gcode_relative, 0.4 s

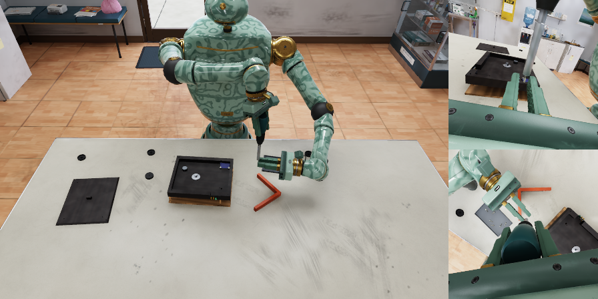R 538 122 287, 16 19 -97, 75 -66 0, 37. L 539 130 127, -18 -98 0, -98 18 0, 14. Base. Camera 1406 -3 991, -74 -1 -68, -1 100 0

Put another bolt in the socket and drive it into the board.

T1 G91 G1 X-1.0 Y-3.2 Z-1.3 A0.0 B0.0 C0.0 S0.1
T2 G91 G1 X7.0 Y34.4 Z9.2 A0.0 B0.0 C0.0 S11.0
